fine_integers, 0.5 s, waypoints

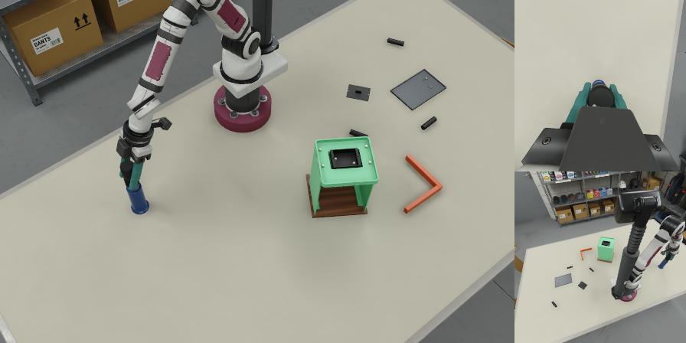R 98 -423 907, 0 -35 -94, -100 0 0, 35. Camera 899 -643 2135, -43 33 -84, 61 79 0
9792,-42294,90702,20265,-20216,3701,3521

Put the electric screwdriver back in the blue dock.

9794,-42296,90802,20314,-20277,3584,5621
